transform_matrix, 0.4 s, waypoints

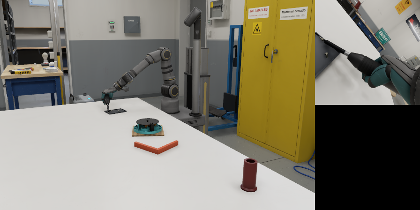R 541 40 33, 27 -6 -96, 96 -4 27, 0, tips 14 37 100, 17 43 102, 4 34 100. Base. Camera 955 1812 448, -39 -89 -23, -91 40 -1
matrix: 0.051 0.961 0.272 0.541 0.998 -0.037 -0.058 0.040 -0.045 0.274 -0.961 0.033; gripper: 0.000; thumb: 0.014 0.037 0.100; index: 0.017 0.043 0.102; middle: 0.004 0.034 0.100
base: 0.000 0.000 0.000

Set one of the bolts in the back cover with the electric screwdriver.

matrix: 0.042 0.963 0.267 0.543 0.998 -0.030 -0.050 0.045 -0.040 0.269 -0.962 0.027; thumb: 0.019 0.064 0.084; index: 0.016 0.023 0.091; middle: 0.004 0.032 0.098
